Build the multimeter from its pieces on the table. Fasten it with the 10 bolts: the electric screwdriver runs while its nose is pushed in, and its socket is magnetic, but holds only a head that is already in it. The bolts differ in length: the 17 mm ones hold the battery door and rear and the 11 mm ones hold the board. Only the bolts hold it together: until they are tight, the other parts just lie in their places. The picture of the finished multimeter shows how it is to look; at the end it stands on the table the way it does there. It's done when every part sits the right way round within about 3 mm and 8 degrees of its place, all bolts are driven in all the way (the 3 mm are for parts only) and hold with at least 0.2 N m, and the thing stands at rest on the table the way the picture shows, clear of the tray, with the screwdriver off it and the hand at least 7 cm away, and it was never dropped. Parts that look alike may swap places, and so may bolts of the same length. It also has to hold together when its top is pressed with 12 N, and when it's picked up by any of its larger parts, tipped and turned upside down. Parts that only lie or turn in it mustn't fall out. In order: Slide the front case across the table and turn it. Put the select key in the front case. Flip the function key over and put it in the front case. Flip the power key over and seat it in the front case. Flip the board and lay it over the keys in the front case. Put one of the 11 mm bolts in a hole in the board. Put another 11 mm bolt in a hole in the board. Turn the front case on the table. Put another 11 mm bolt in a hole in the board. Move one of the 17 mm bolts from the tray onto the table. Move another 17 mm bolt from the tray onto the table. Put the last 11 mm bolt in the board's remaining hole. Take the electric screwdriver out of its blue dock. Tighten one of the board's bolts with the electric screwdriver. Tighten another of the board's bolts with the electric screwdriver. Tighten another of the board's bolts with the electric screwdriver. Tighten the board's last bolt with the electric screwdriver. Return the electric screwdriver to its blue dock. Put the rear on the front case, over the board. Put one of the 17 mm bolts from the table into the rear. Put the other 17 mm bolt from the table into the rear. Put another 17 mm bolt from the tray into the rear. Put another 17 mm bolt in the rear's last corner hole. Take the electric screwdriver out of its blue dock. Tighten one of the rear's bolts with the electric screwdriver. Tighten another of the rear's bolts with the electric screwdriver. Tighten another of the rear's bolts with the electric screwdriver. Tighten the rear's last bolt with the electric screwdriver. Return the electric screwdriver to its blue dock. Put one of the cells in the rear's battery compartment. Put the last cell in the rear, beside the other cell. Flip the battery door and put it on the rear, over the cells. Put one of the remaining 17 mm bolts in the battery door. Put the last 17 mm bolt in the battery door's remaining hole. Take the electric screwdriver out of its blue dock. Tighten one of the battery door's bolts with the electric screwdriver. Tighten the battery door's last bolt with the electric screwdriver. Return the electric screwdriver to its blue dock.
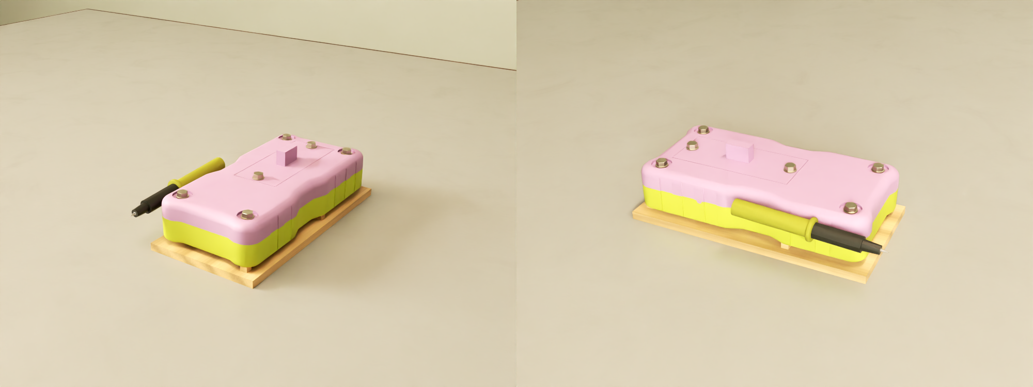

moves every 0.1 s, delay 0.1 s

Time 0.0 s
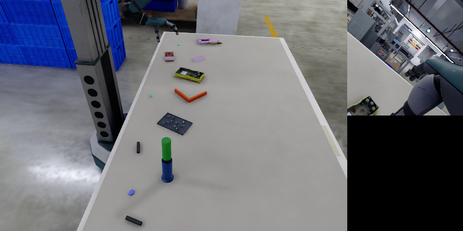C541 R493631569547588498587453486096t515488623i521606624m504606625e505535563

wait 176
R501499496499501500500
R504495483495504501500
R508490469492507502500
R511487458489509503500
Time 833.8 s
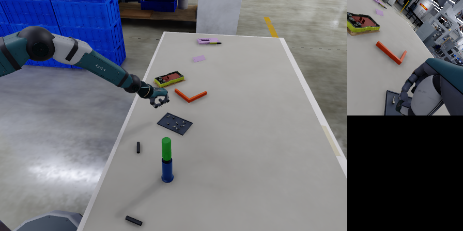C541 R485678474512599508584486553000t517537607i519553608m507544572e401572417

B550500500
B557500500
B563500500
B568500501
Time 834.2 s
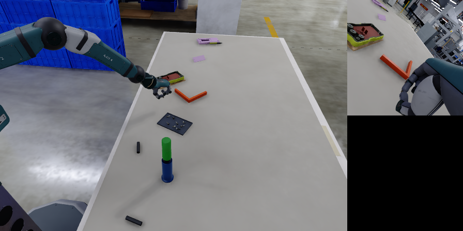C541 R488678495511599508584486553000t517537607i519553608m507544572e404572437

B571500501
B571500500
B570500500
B568500500
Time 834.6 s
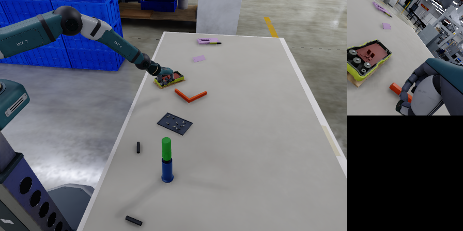C541 R492679524511599508584486553000t517537607i519553608m507544572e408572465

B565500500
B559500500
B551500500
B542500500
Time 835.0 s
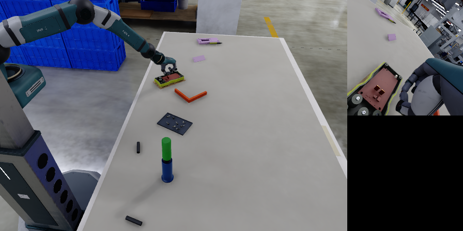C541 R497679551511599508584486553000t517537607i519553608m507544572e412572492

B533500500
B523500501
B512500500
hold
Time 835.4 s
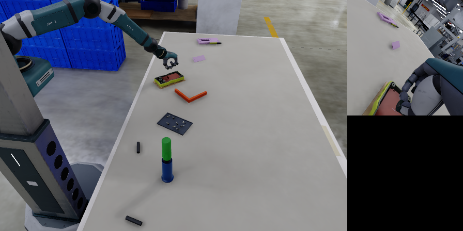C541 R499679565511599508584486553000t517537607i519553608m507544572e414572506

hold
hold
hold
hold
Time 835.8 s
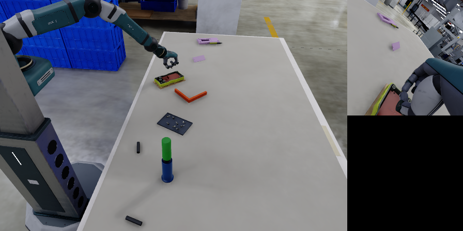C541 R499679565511599508584486553000t517537607i519553608m507544572e415572507

hold
hold
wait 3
R500501500
R499509499
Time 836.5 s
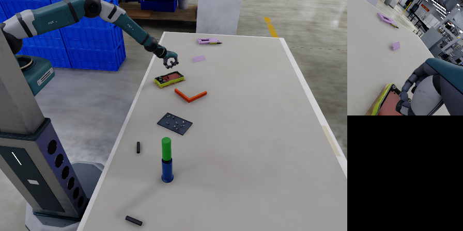C541 R499679566511599508584486553000t517537607i519553608m507544572e415572507

R498517497
R499515497
hold
R500500500
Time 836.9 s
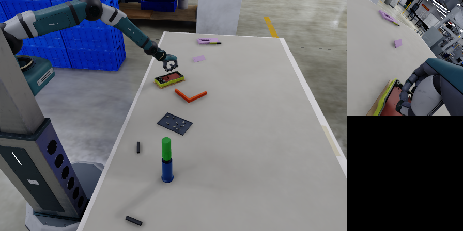C541 R498684565511599508584486553000t517537607i519553608m507544572e415576507

hold
hold
hold
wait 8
R507502503500500500500
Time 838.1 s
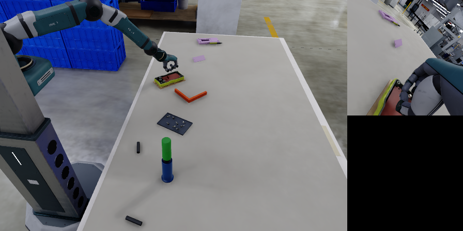C541 R498684565511599508584486553000t517537607i519553608m507544572e415576507

R518504508
R521508510500501500500
R518511508
R511508505
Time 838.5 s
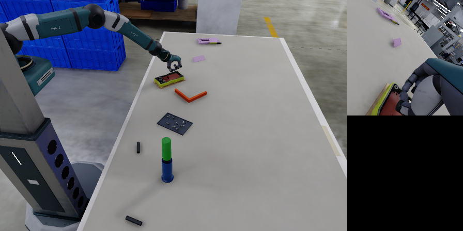C541 R505686568511599508584487552000t517537607i519553608m507544572e416584507

R505503502
hold
hold
hold
R500500500
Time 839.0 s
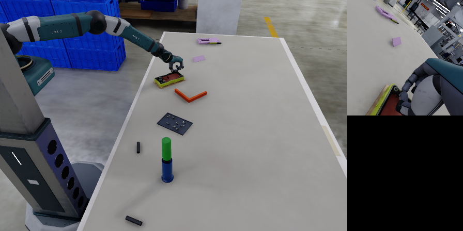C541 R507688569511599508584486552000t517537607i519553608m507544572e416590507

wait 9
R500503500
R500506500
R500506500
hold
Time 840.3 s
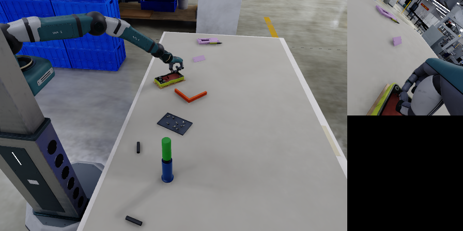C541 R507689569511599508584486552000t517537607i519553608m507544572e416591507

R499501500
hold
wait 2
R500500501
hold
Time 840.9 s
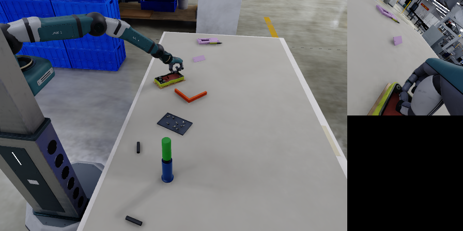C541 R507690569511599508584486552000t517537607i519553608m507544572e416592507

hold
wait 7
R500500499
hold
hold
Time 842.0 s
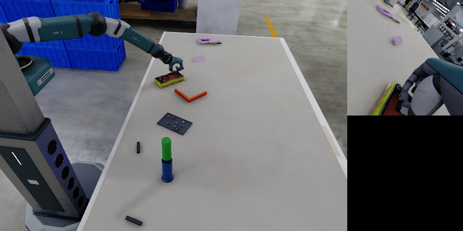C541 R507690569511599508584486552000t517537607i519553608m507544572e416592507

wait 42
R500501500
R500503500
R500504500
hold
Rt501501499
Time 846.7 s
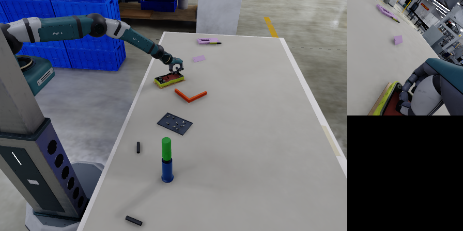C541 R507691569511599508584486552000t517537607i519552608m507544572e416593507

hold
hold
hold
hold
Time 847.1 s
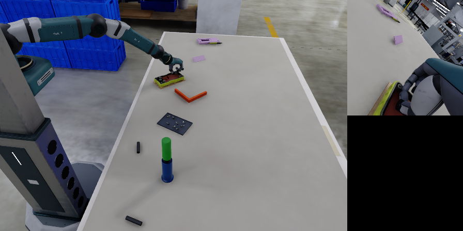C541 R507691569511599508584486552000t518538606i519552608m507544572e416594507

hold
R500501500
hold
R500501500
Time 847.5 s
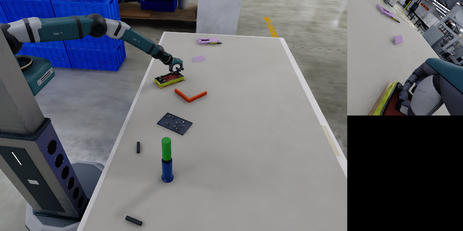C541 R507691569511599508584486552000t518538606i519552608m507544572e416594507

hold
hold
hold
hold
hold
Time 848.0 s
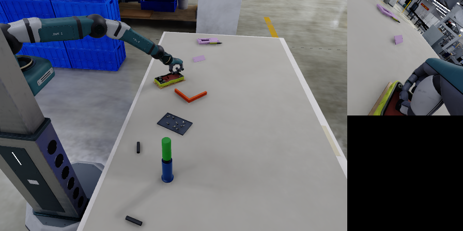C541 R507691569511599508584486552000t518538606i519552608m507544572e416594507

Rm500500501
Rt500500501i500503500m500500502
Ri500504500
Rt500499500i500505500
Rt500499500i499504500
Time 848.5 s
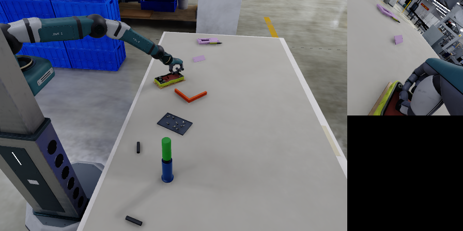C541 R507691569511599508584486552000t518538606i519554607m507544573e416594507

Ri499503501
hold
R500499500
R500495500
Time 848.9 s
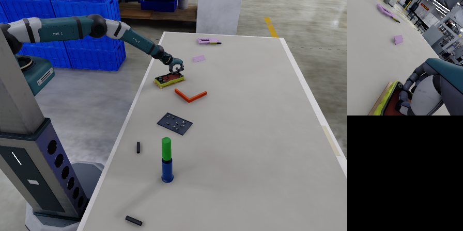C541 R507691569512599508584486552000t518537606i518557608m507544574e416594507

R500489500499500501500t500498500i500502500
R500485501497500504500
R501485501495500507500t500497500i500502500
R502487501495500508500
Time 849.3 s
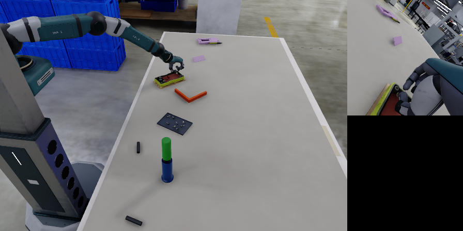C541 R507687569509599507585489552001t518536606i518559608m507544574e416591507

R502489501496500507500t500499500
R501493501497500504500
R500496500
hold
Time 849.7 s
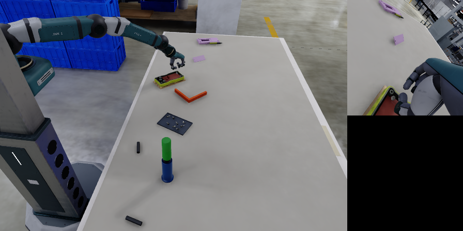C541 R507683569500600501585500553003t518534606i518560608m507544574e416594507

hold
hold
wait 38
R500497500
R500489500
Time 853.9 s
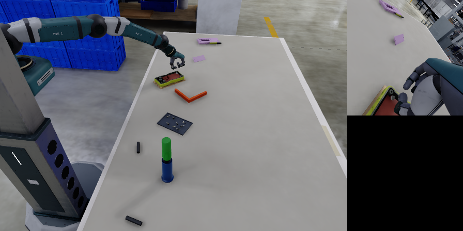C541 R507683569500600500585500553003t518534606i518560608m507544574e416594507

R500483500
R500481500
R500486500
R500493500
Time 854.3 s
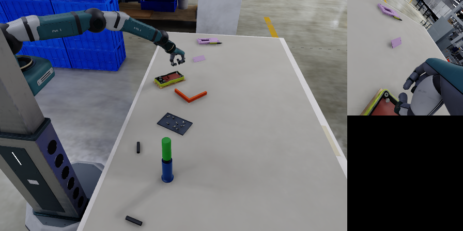C541 R507677569500600501585500553003t518534606i518560608m507544574e416588507

hold
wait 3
Rt500498503i499503504
Rt500488512i497515513
Rt500474518i497532517
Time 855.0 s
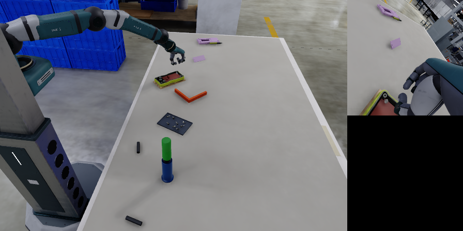C541 R507676569500600500585500553006t518532608i518562611m507544574e416587507

Rt499463513i499537510
Rt498469505i500528501
Rt498480499
hold
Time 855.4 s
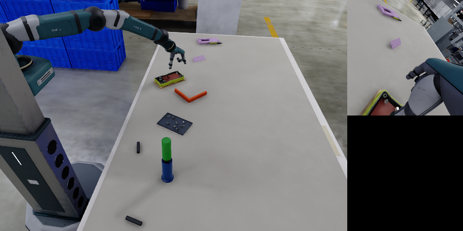C541 R507676569500600500585500553066t516493625i515604624m507544574e416587507

hold
hold
hold
R498500495501502500500
R495500481503505500500
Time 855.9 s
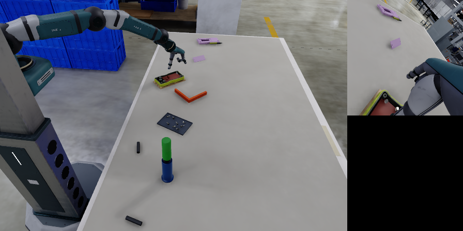C541 R507676569500600501585500553071t515488623i515604624m507544574e416587507

R491499465504509501500
R487499454506512501500
R485500449507513501500
R485500448507514500500
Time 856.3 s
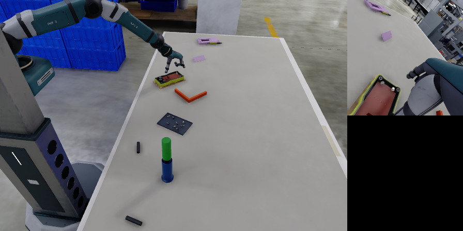C541 R503675554500600508592497540071t515488623i515604624m507544574e417572503

R485501447507514501500
R485501447506514501500
R485501447506514501500
R485500447507515500500
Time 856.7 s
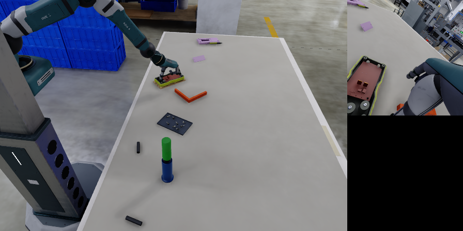C541 R496675533503598518598494520071t515488623i515604624m507544574e417558494

R486500447507515500500
R486500447507516500500
R486501447507516499500
R485500447507516499500
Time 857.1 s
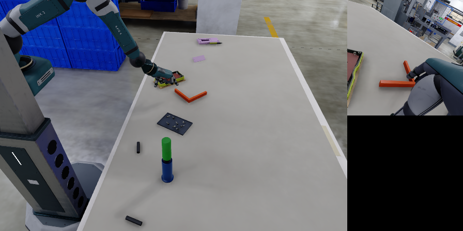C541 R490675512509596527600492497071t515488623i515604624m507544574e417551485

R485501447507516499500
R485500447507516499500
R485501446507517498500
R485501446507517498500
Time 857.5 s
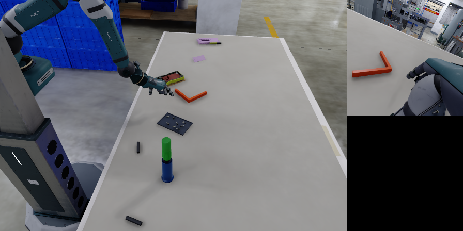C541 R484675491518592534596491473071t515488623i515604624m507544574e417547475

R485502447507517498500
R484502447507517497500
R484502448507517497500
R485501448507517497500
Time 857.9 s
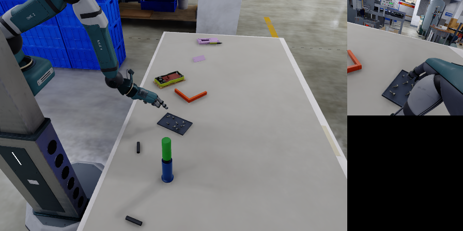C541 R478675472529588537588492452071t515488623i515604624m507544574e418547463

R485501449507517497500
R484501450506517496500
R484502450506517496500
R484502450506517496500
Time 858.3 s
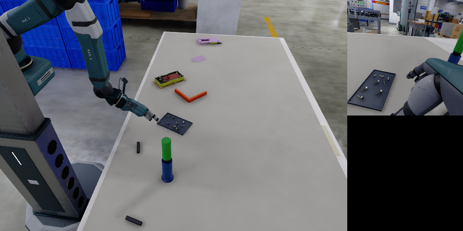C541 R472675450544582537571494430071t515488623i515604624m507544574e418548451

R485501452506517496500
R485500455506516495500
R488501463505513496500
R493501478502507498500
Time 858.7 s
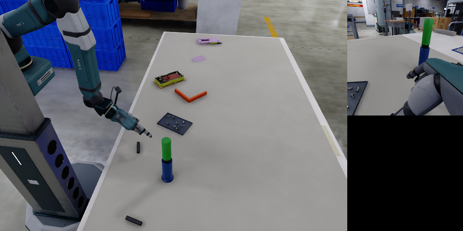C541 R466675431557575532552497415071t515488623i515604624m507544574e417550439

hold
hold
R500500499500500500500
hold
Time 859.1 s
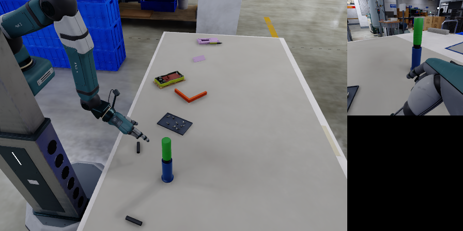C541 R465676428559574531549497413071t515488623i515604624m507544574e416551436

B504500500
B511500500
B520500500
B529500501
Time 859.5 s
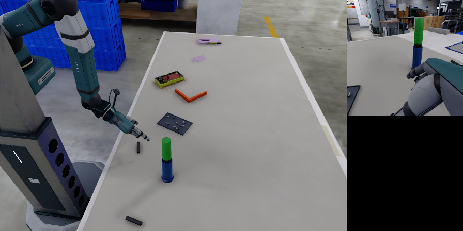C541 R465676430559574531549498413071t515488623i515604624m507544574e416551437

B537500501
R500499501 B544500501
B551500500
B558500501
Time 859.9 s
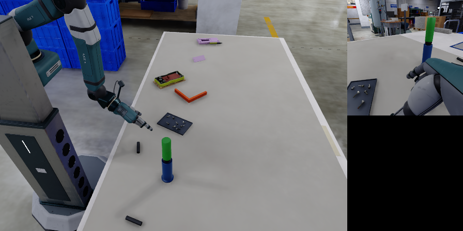C541 R468675446559574531549497413071t515488623i515604624m507544574e418551452

B564500501
B567500501
B570500501
B572500501
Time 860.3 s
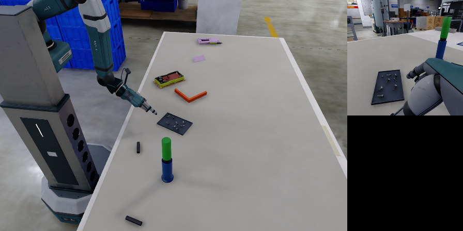C541 R472675473559574531549497413071t515488623i515604624m507544574e422551477

B574500501
B574500501
B573500501
B570500501
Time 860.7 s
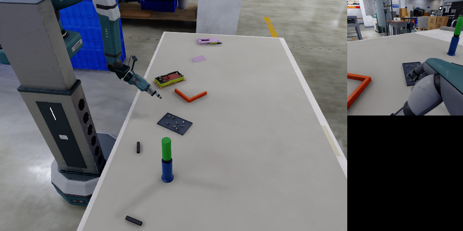C541 R476675500559574531549497413071t515488623i515604624m507544574e426551508

B567500501
B562500501
B557500501
B551500500
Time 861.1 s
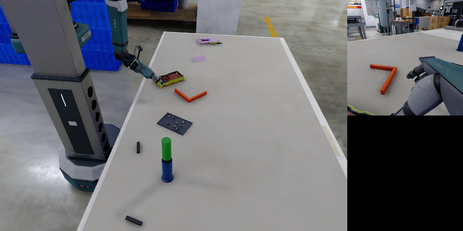C541 R480675528559575531549497413071t515488623i515604624m507544574e430551535

B544500500
B537500500
B528500501
B520500501
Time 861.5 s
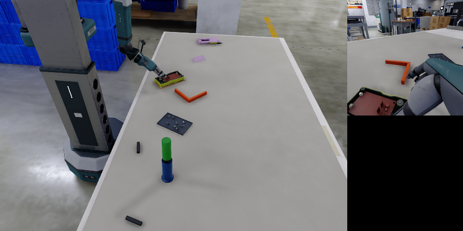C541 R483675548559575531549497413071t515488623i515604624m507544574e433551554

B510500500
hold
hold
hold
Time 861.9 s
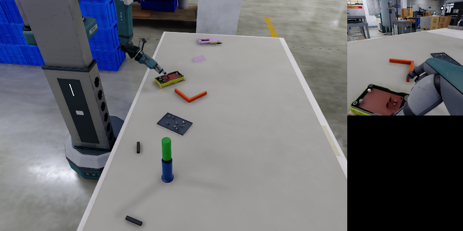C541 R483675552559574531550497413071t515488623i515604624m507544574e434551560

hold
R500500500
hold
hold
